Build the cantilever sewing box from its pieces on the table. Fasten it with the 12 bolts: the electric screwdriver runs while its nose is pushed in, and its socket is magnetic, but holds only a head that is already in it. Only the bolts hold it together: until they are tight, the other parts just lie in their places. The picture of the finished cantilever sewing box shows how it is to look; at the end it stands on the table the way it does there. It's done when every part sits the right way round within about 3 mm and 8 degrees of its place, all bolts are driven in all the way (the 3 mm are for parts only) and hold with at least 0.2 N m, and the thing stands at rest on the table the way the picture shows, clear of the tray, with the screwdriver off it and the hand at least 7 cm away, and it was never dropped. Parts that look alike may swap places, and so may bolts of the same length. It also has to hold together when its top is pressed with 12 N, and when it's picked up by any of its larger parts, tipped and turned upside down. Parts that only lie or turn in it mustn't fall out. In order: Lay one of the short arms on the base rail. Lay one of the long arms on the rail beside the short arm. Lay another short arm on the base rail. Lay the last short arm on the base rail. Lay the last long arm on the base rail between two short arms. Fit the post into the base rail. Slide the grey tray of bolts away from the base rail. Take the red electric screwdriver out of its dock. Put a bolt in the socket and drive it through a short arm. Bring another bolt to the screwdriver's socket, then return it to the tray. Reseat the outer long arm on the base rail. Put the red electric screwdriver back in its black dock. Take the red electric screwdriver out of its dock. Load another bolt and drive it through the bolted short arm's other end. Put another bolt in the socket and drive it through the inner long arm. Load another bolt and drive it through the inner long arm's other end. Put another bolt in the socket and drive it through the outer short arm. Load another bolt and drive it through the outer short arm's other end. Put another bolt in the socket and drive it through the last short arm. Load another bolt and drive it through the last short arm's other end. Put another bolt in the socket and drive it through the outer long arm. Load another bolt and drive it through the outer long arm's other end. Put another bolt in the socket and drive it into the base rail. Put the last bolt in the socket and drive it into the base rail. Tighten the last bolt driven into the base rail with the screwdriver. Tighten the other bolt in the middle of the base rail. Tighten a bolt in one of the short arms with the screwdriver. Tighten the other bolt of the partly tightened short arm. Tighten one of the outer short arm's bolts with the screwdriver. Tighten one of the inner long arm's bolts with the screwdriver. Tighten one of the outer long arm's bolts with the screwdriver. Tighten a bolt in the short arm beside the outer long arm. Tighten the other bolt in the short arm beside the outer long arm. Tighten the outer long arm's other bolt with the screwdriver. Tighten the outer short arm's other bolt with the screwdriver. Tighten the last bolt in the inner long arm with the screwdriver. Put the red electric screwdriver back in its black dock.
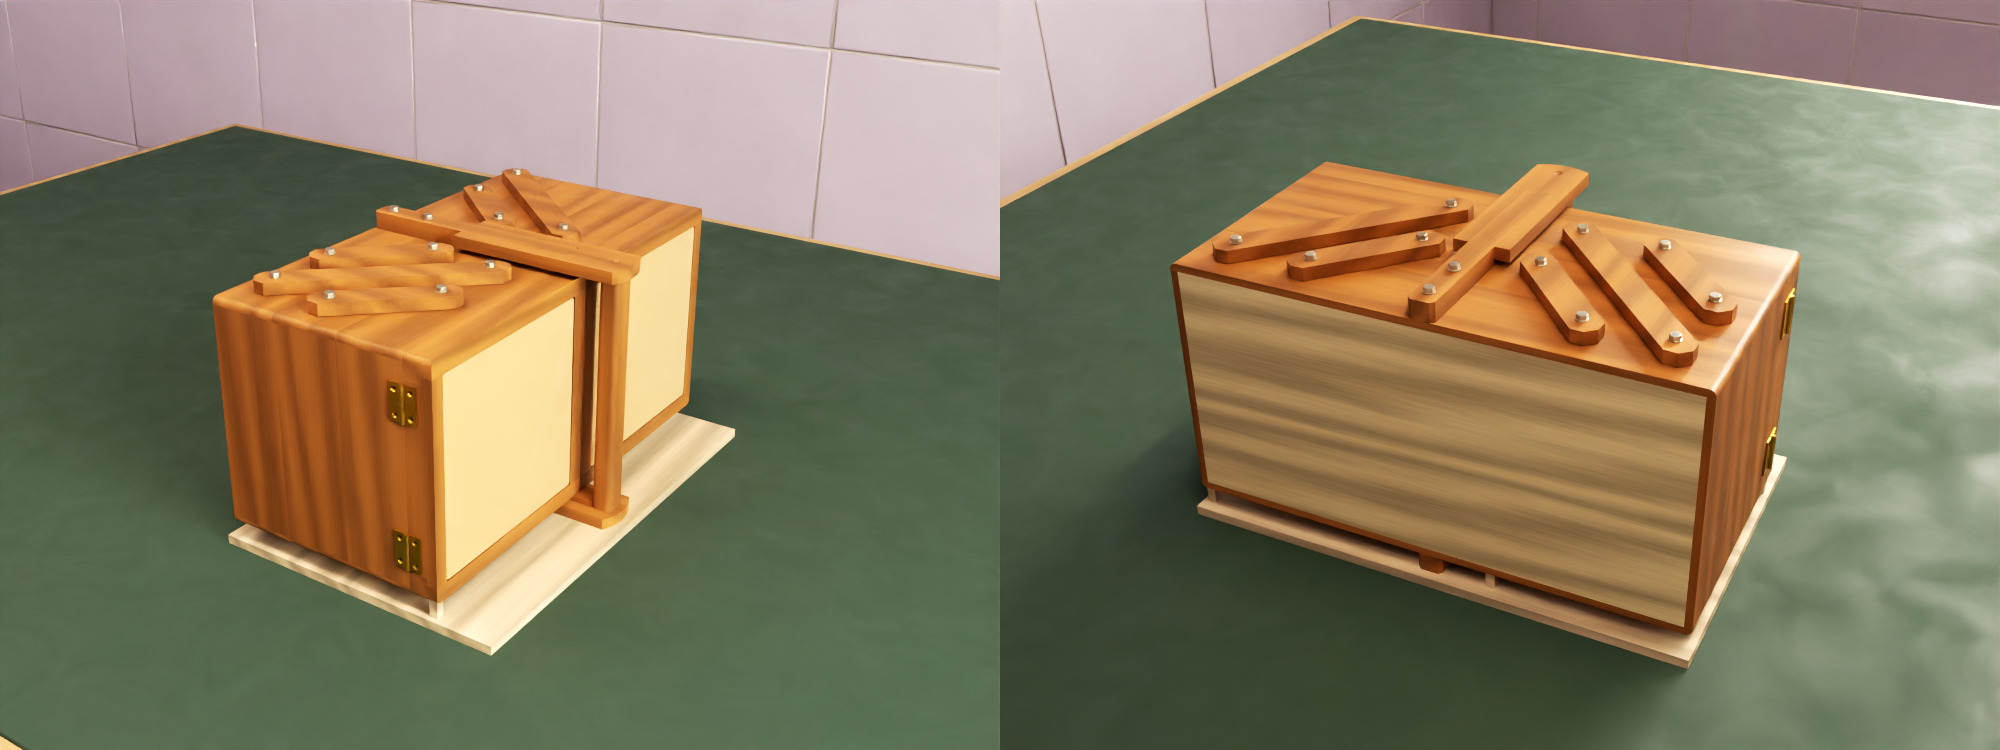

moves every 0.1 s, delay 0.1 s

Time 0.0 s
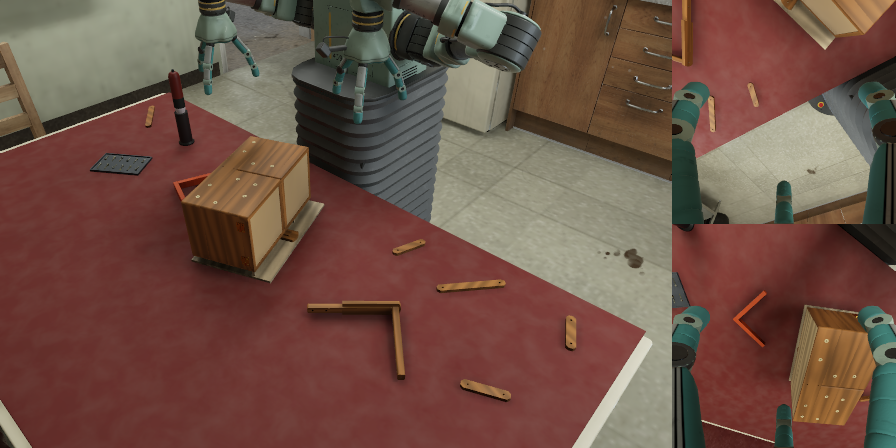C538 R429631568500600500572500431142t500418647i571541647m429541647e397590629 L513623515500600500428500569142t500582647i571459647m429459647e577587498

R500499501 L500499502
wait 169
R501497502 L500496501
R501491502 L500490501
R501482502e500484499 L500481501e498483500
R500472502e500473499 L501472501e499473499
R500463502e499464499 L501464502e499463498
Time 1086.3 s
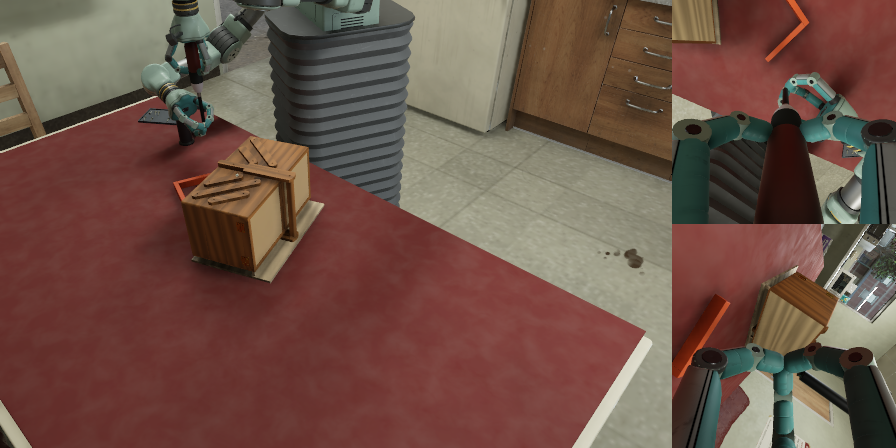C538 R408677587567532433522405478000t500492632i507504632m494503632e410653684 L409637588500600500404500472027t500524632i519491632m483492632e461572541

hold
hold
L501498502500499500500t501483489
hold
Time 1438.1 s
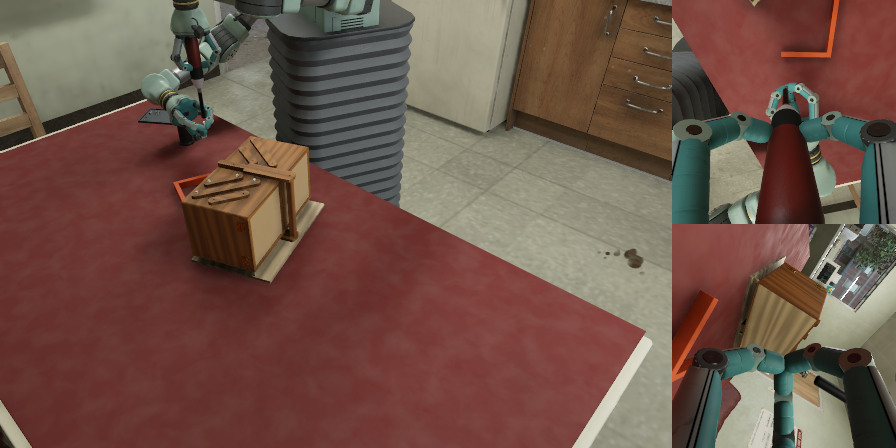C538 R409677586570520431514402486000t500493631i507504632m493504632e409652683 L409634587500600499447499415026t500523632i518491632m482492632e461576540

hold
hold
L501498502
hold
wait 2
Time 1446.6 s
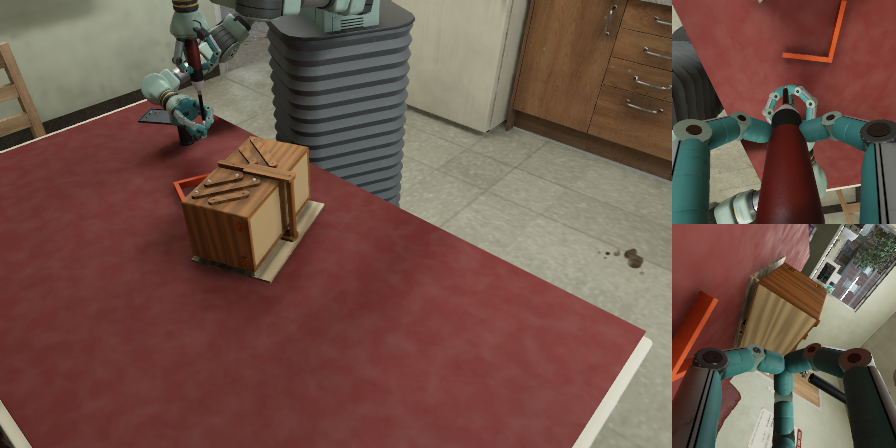C538 R409677586570520431514402486000t500493631i507504632m493504632e409652683 L409635587500600499453499412026t500523632i518491632m482492632e461577540

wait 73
Lm518512485
hold
hold
hold
hold
L500498501
hold
L500499501
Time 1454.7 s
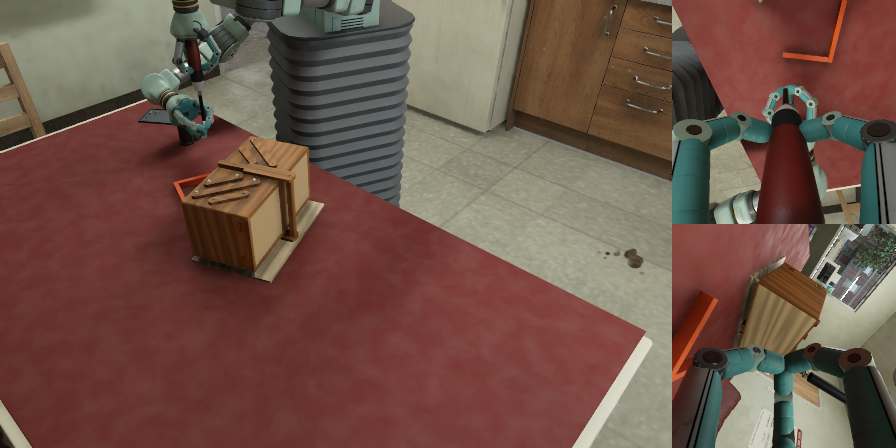C538 R409677586570520431514402486000t500493631i507504632m493504632e409652683 L409636587500600499453499412026t500523632i518491632m482492632e461577540

hold
L501500501
hold
L501500502
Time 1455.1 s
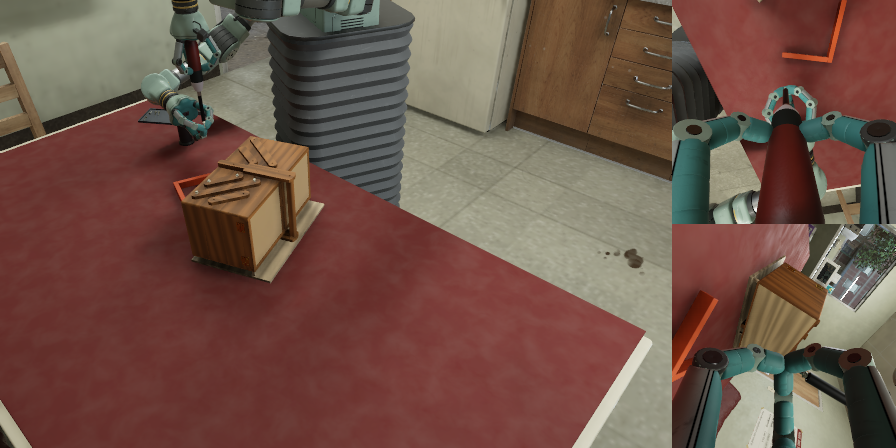C538 R409677586570520431514402486000t500493631i507504632m493504632e409652683 L409636587500600499453499412026t500523632i518491632m482492632e461577540

hold
hold
L501499502
hold
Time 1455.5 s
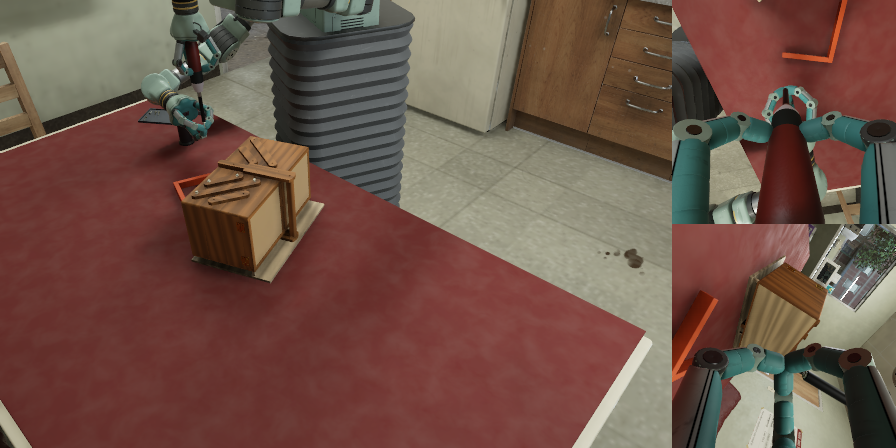C538 R409677586570520431514402486000t500493631i507504632m493504632e409652683 L409636587500600499453499412026t500523632i518491632m482492632e461577540

L501499501
L501499501
hold
hold
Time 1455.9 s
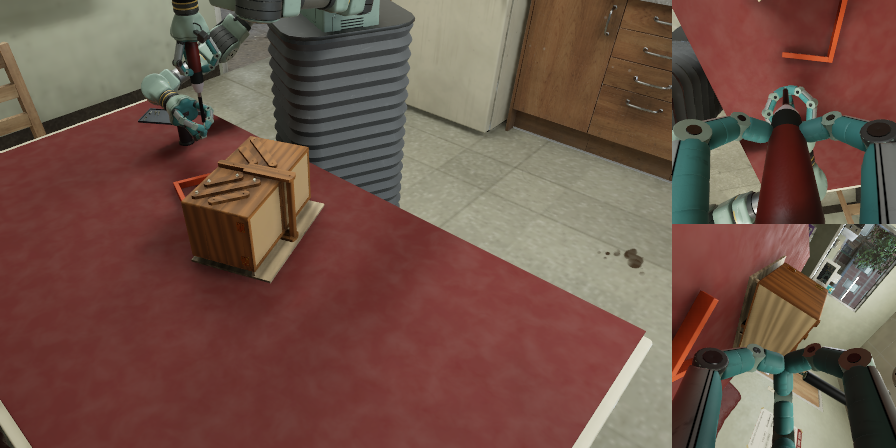C538 R409677586570520431514402486000t500493631i507504632m493503632e409652683 L409637587500600499453499412026t500523632i518491632m482492632e461578540

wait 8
L501498502499499500500
hold
hold
hold
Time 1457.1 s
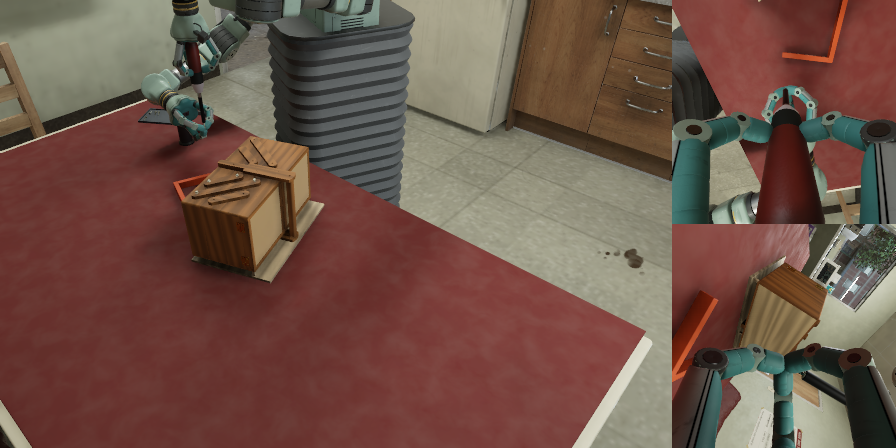C538 R409677586570520431514402486000t500493631i507504632m493503632e409652683 L409637587500600499453499412026t500523632i518491632m482492632e461578540

hold
hold
hold
hold
hold
Li482510485
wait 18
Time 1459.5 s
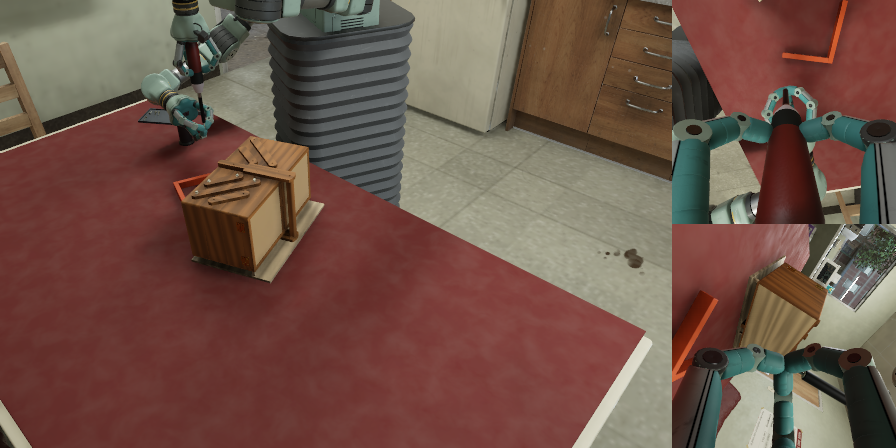C538 R409677586570520431514402486000t500493631i507504632m493503632e409652683 L409637587500600499454499411026t500523632i518491632m482492632e461578540

hold
hold
hold
hold
hold
hold
hold
hold
hold
Lm518511485
Li482511485
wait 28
Rt500501500i498499499m502500499 L500497501
Rt500497501i502501500m499502500
Rt500496501i503502500m497502500
hold
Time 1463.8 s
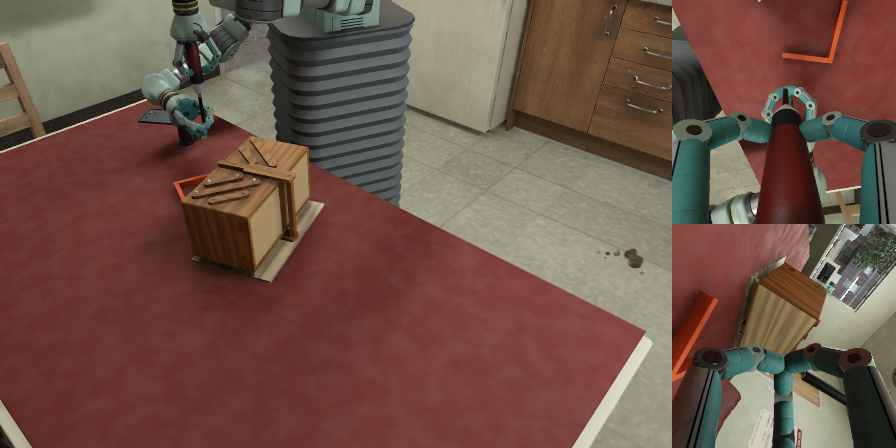C538 R409677586570520431514402486000t500492632i507504632m493504632e409652683 L409637587500600499454499411026t500523632i518491632m482492632e460578540

Rm498501500
Rt500498500i502501500m498501500
Rt500499500m499501500 L501494501
L501490501
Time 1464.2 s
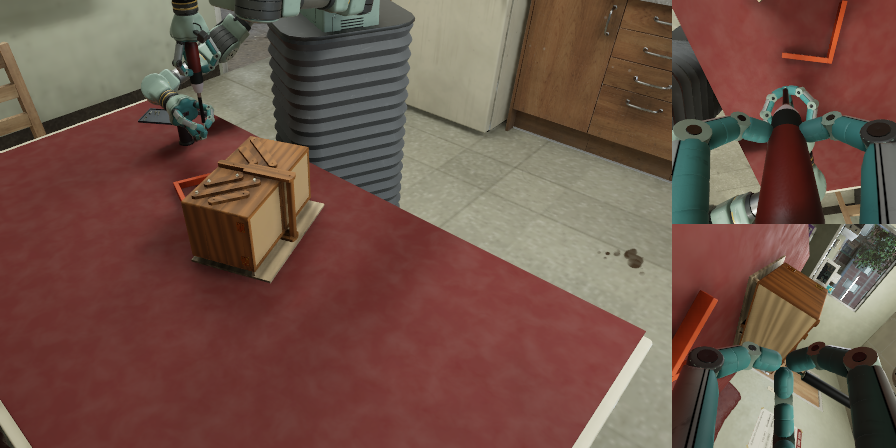C538 R409677586570520431514402486007t500488632i510506632m490506632e409652683 L409637587500600499454499411026t500523632i518491632m482492632e460578540

L501484501
L501480502
L501479502
L501482503
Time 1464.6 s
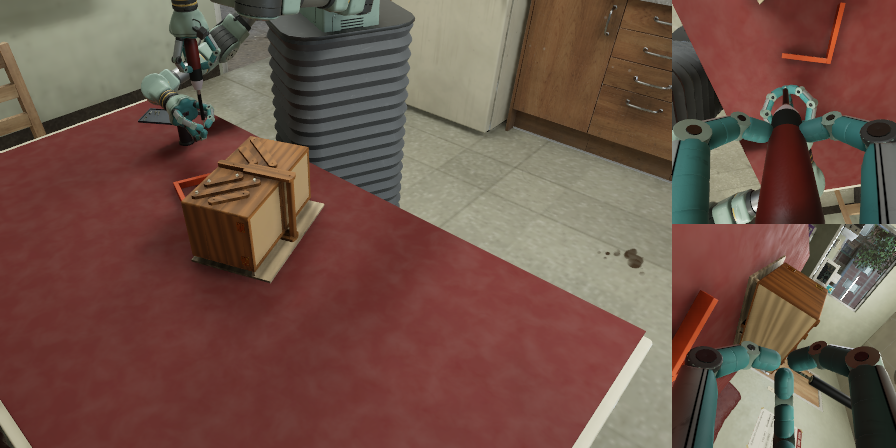C538 R409677586570520431514402486009t500488632i511506632m489506632e409652683 L409634586500600498454499411026t500523632i518491632m482492632e461576540

L501487502
hold
hold
hold
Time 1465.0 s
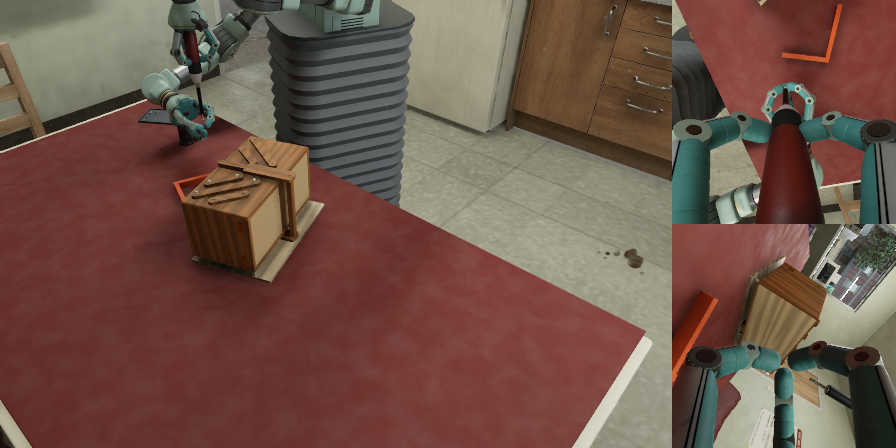C538 R409677586570520431514402486009t500488632i511506632m489506632e409652683 L409630587500600498454499411026t500523632i518491632m482492632e461573541

hold
hold
hold
hold
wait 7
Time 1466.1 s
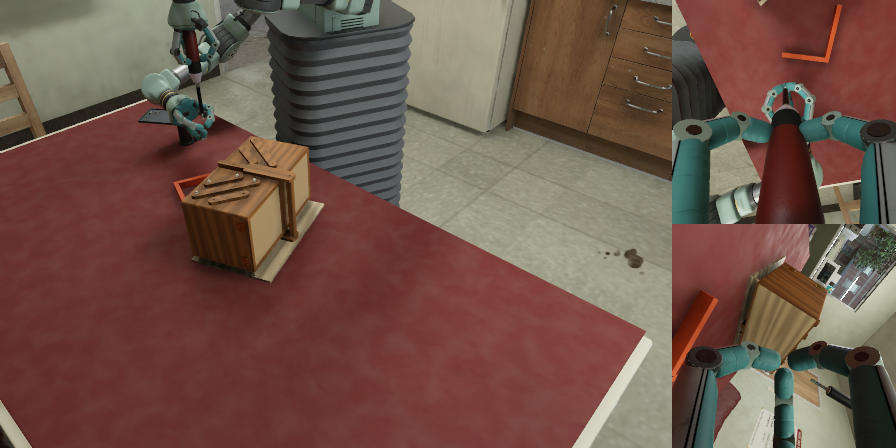C538 R409677586570520431514402486009t500488632i511506632m489506632e409652683 L409630587500600498454499411026t500523632i518491632m482492632e461573541

hold
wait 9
R501498503t500501500m501500500 L501497501
R497498507500500501500t500501500 L502493497500501500500
R492498512499499503500t500500501 L503488490500502500500
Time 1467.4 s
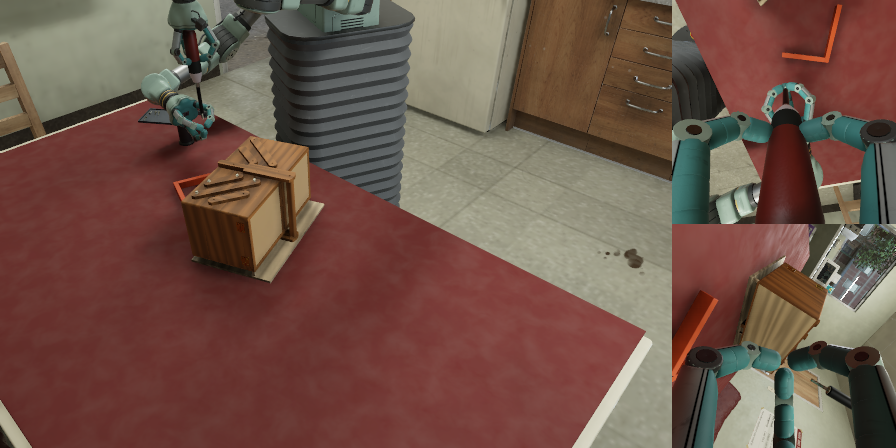C538 R409677586570520431514402486009t500488632i511506632m489506632e409652683 L409630587500600498453499411026t500523632i518491632m482492632e461573541

R489493519498496508500t500499500e491494508 L505485474499504500500
R487488525497494515500 L509484458498507501500
R487485530496491520500 L512485445497509501500
R488486532495490523500 L515486437497510501500
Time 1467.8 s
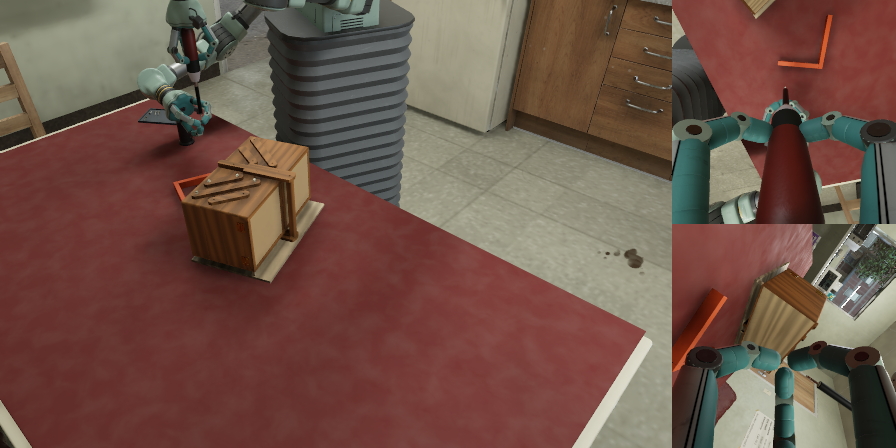C538 R405675592570526434526404489009t500487633i511506632m490506632e406651688 L410626576500600497449498414026t500523632i518491632m482492632e468571537

R488489533495489524500 L517487435497511501500i482510485
R488493533495488524500m499500500 L519488435498511500500
R487497533495488524500 L521489436498511500500
R486500533495487524500 L523488436498510500500
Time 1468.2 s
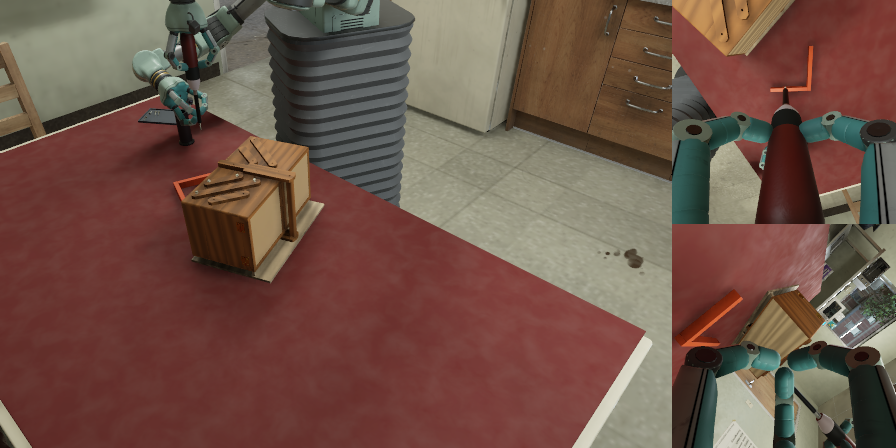C538 R402674601569539439547412497009t500487633i511506632m490506632e401648694 L414623559499600496440496420026t500523632i518491632m482492632e478569533

R486502534496487524500 L526488436498510499500
R487502534496486523500 L528486436498510499500
R486502535496486523500 L530486437499510499500
R486502535496485523500 L532487438499510499500
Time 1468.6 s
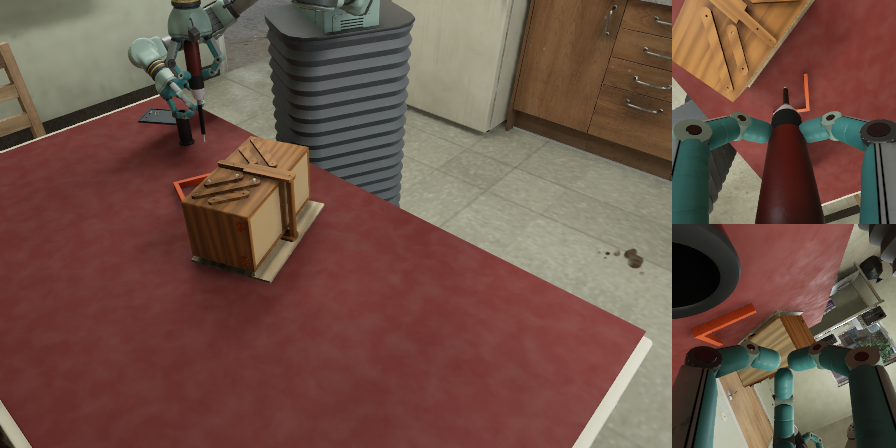C538 R397675610566553447567426507009t500487633i511506632m489506632e396643702 L421620539499600495432495427026t500523632i518491632m482492632e490569529

R485503536497485523500 L533489438500510499500
R485503536497484522500 L534490438500511499500
R485504537497484522500 L536492439501511499500
R485503537497483522500 L537494441501511499500
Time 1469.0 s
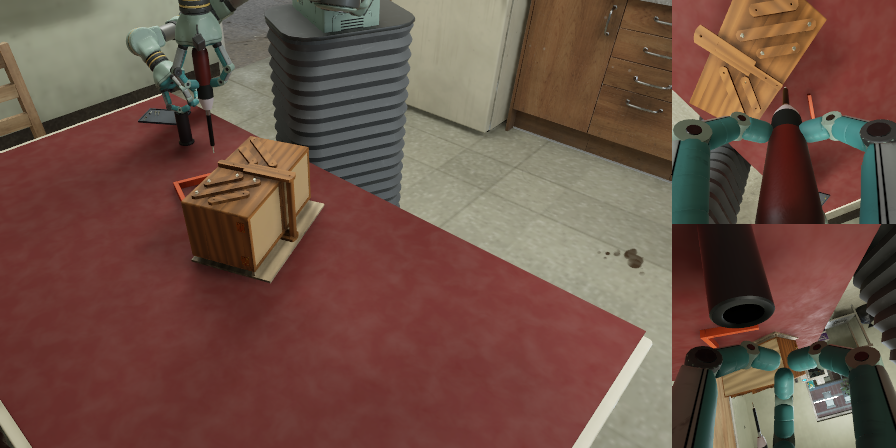C538 R392677622558568455581446523009t500487633i511506632m489506632e392637711 L432617517499600495424496435026t500523632i518491632m482492632e502569526

R485504537498483522500 L539497443502511499500
R486505537498483521500t500499500i501500500 L540499444502511499500
R485506537499482521500 L538506449502510499500
R484507537499482520500 L534514456502509499500
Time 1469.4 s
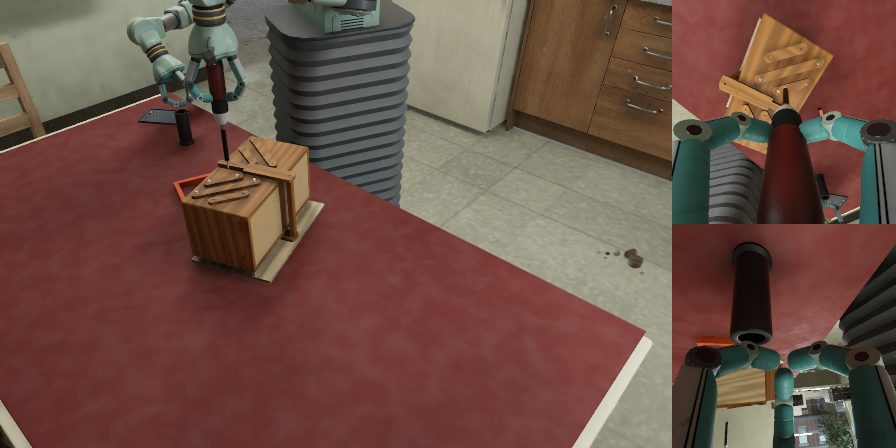C538 R387679633549579463585465538010t500487633i511506632m489506632e389632719 L443618500499600498417499444026t500523632i518491632m482492632e509571525

R484508537499482521500 L524517471
R484508536499482520500 L514517484
R484508536500481520500
R484508536500480520500i501501500m499501500
